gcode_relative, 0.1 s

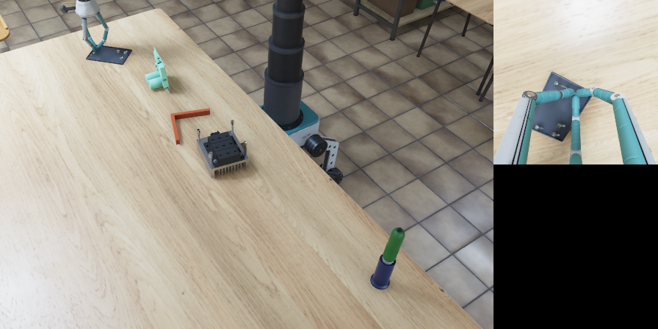R 645 -358 19, 0 0 -100, -73 -68 0, 3, tips 0 -10 199, 6 4 198, -6 4 198. Base. Camera 1093 1378 1141, -38 -58 -72, -84 54 1

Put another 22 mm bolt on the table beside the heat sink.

G91 G1 X-0.9 Y1.3 Z0.1 A0.0 B0.0 C0.0 S0.3
